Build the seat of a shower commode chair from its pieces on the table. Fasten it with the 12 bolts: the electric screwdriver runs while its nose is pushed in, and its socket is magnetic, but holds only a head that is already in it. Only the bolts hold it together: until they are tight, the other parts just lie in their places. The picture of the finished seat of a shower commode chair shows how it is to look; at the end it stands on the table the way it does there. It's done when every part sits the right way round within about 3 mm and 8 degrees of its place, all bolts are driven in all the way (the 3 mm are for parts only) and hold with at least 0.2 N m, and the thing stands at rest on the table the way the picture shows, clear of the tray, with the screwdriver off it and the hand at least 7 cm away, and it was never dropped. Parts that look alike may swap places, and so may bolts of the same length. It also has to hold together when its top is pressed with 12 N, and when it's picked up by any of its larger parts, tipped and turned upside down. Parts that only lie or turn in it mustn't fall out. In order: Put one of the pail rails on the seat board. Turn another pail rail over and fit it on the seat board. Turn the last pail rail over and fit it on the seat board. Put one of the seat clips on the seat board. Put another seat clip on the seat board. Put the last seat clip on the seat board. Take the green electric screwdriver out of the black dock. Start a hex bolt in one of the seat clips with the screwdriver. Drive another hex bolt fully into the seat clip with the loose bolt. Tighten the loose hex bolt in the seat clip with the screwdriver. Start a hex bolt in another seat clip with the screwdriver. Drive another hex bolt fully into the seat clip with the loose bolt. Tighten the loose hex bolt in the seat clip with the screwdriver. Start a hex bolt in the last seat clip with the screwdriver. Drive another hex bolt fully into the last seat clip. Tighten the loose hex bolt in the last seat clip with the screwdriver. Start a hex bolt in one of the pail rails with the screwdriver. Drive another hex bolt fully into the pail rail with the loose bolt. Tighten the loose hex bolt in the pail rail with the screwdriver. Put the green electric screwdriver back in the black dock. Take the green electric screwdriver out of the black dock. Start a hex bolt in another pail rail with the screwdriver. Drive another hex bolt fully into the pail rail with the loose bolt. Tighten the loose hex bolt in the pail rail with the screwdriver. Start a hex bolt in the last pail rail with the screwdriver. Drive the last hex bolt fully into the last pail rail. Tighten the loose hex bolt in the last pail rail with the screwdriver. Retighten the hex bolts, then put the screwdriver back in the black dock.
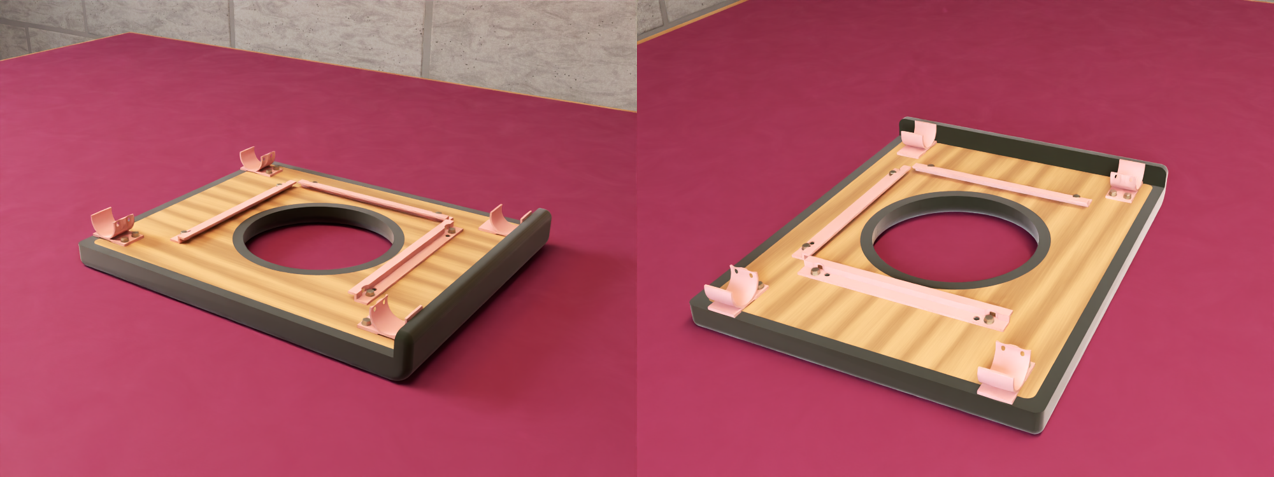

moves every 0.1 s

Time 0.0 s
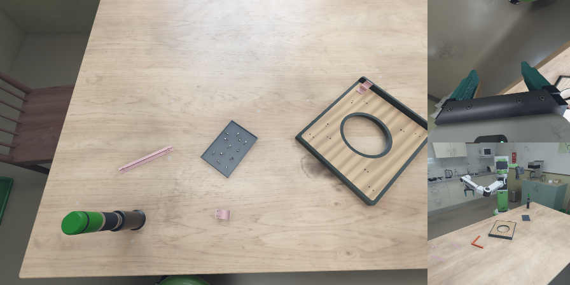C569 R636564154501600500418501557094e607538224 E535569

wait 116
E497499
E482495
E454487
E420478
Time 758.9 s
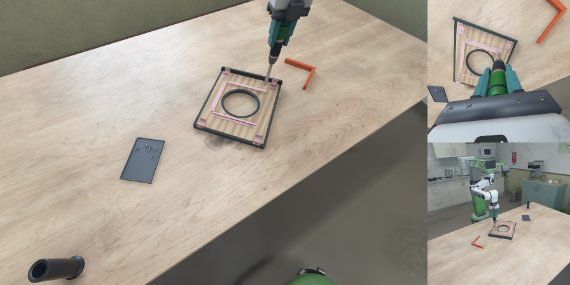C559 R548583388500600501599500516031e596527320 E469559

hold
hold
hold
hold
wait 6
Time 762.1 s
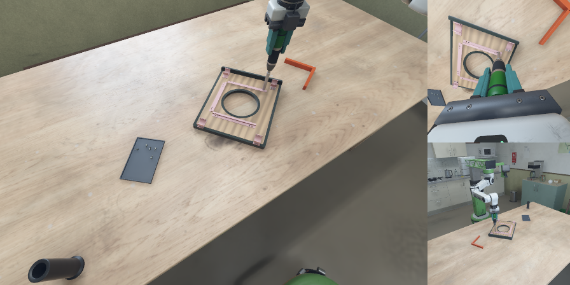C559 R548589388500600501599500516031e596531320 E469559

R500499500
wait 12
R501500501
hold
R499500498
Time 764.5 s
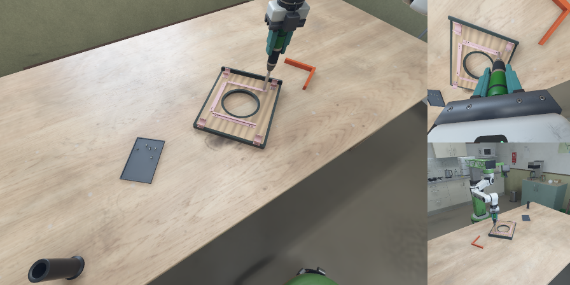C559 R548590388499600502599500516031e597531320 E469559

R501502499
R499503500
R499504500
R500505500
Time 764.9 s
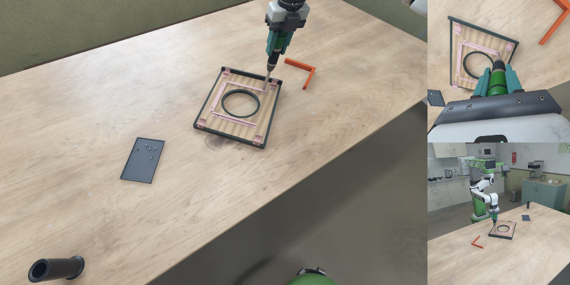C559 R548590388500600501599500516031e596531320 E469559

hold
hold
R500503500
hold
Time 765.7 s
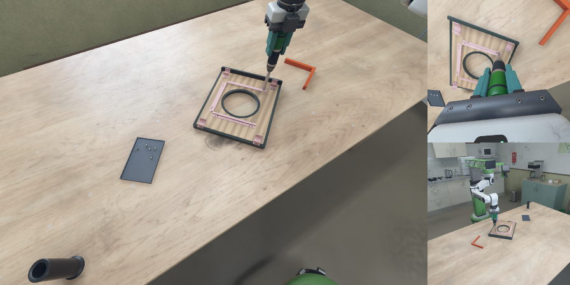C559 R548591388500600501599500516031e596531320 E469559

hold
hold
hold
hold
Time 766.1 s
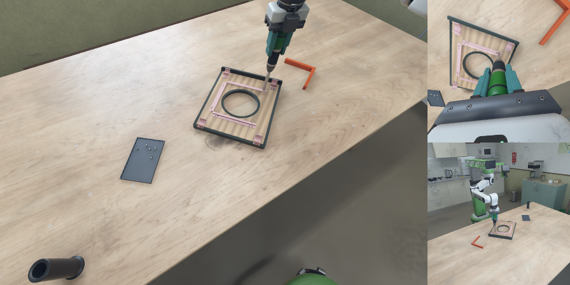C559 R548591388500600501599500516031e596531320 E469559

hold
hold
hold
R500501500
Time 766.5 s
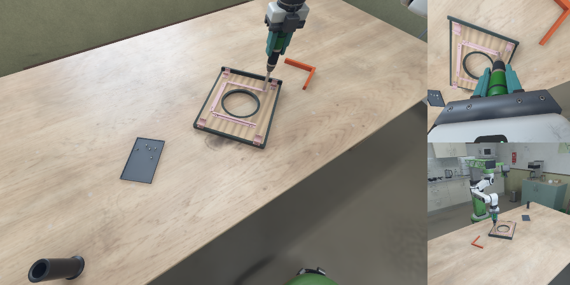C559 R548591388500600501599500516031e596531320 E469559

R500499500
R500498500
R500498500
hold
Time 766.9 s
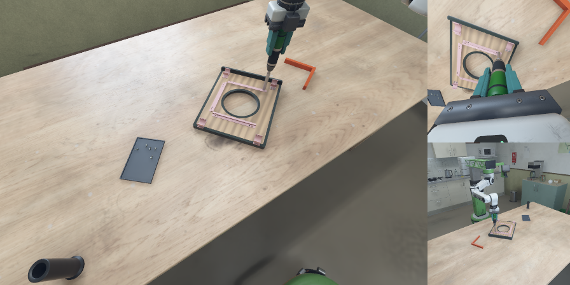C559 R548590388500600501599500516031e596531320 E469559

hold
hold
hold
hold
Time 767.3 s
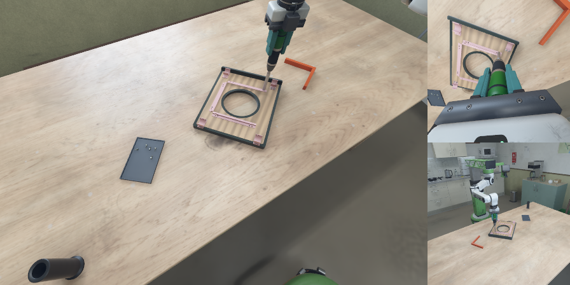C559 R548590388500600501599500516031e596531320 E469559

hold
hold
hold
hold
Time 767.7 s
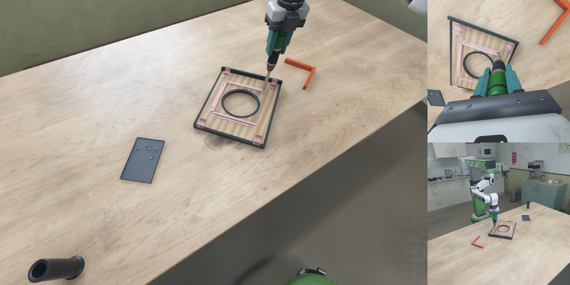C559 R548590388500600501599500516031e596531320 E469559

hold
hold
hold
hold
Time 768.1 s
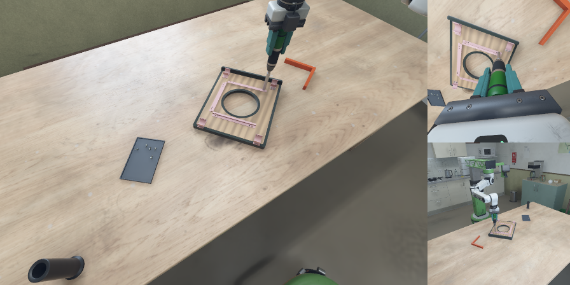C559 R548590388500600501599500516031e596531320 E469559

hold
hold
hold
hold
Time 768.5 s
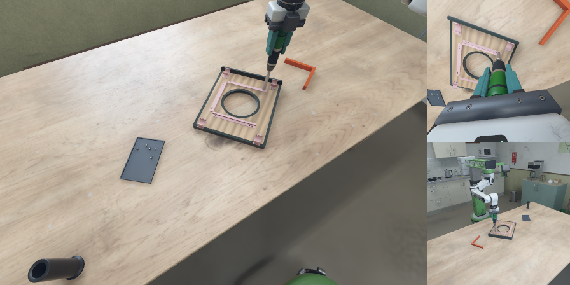C559 R548590388500600501599500516031e596531320 E469559

hold
hold
R502499499501500501500
R504500498501500503500
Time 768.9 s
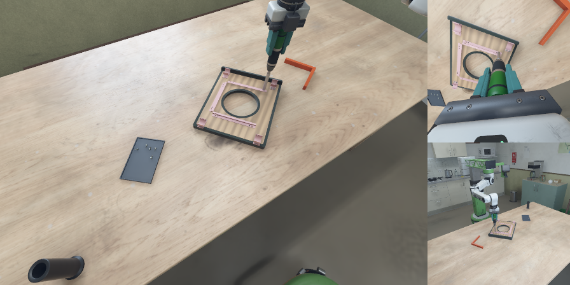C559 R548590388499600501599501516031e596531320 E469559

R510501496503500507500
R517502493505500513500
R525505491506500518500
R530508489508500522500
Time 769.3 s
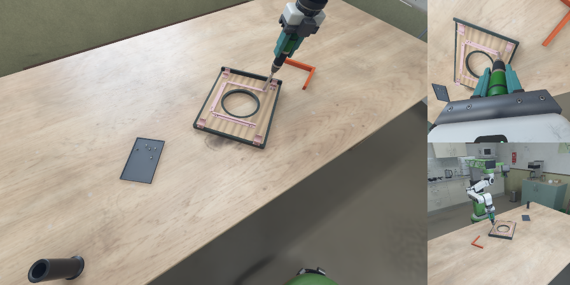C559 R557591384481598508597518516031e612538310 E469559

R529509489508500521500
R525510491507500519500
R517506494505500513500
R509501497503500507500
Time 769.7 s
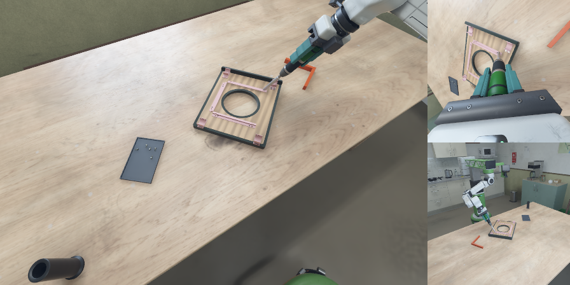C559 R565594382455587518589542519031e623552295 E469559

R503493499
R502486499500500501500
R501485499
R500488500
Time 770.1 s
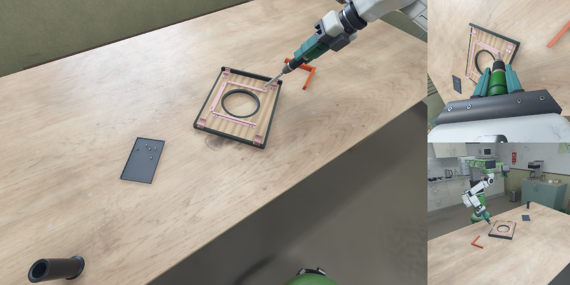C559 R566590381453586518588544520031e624551294 E469559

R496486498
R491479494500499499500
R480480488500499497500
R467487480500498496500
